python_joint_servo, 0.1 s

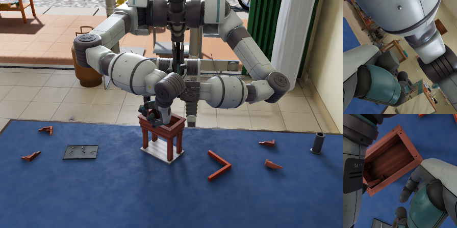R joints 115 19 -90 77 95 -115 -21, 694 -92 1008, -32 -81 -49, -12 55 -83, 2, tips 24 42 133, 27 75 135, 9 54 93. L joints 79 37 -63 114 130 -30 26, 542 -155 1101, -66 -75 -1, -75 66 0, 0, tips 48 -77 128, 30 -52 81, 8 -50 81. Torso joints 437. Base. Camera 1868 103 1803, -83 -6 -55, -7 100 0
right.servo_j([2.009, 0.335, -1.578, 1.348, 1.660, -2.014, -0.375])
right.gripper.move(0.002)
right.move_thumb(0.024, 0.042, 0.133)
right.move_index(0.027, 0.075, 0.135)
right.move_middle(0.009, 0.054, 0.093)
left.servo_j([1.379, 0.644, -1.099, 1.983, 2.263, -0.530, 0.460])
left.gripper.move(0.000)
left.move_thumb(0.048, -0.077, 0.128)
left.move_index(0.030, -0.052, 0.081)
left.move_middle(0.008, -0.050, 0.081)
torso.move(0.437)
base.move(0.000, 0.000, 0.000)

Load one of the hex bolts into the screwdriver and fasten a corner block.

right.servo_j([2.023, 0.329, -1.592, 1.344, 1.669, -2.007, -0.383])
right.move_thumb(0.025, 0.043, 0.133)
right.move_index(0.027, 0.074, 0.135)
right.move_middle(0.009, 0.054, 0.092)
left.servo_j([1.395, 0.648, -1.107, 1.989, 2.254, -0.524, 0.472])
left.move_thumb(0.046, -0.079, 0.126)
left.move_index(0.031, -0.058, 0.072)
left.move_middle(0.008, -0.055, 0.074)
torso.move(0.435)
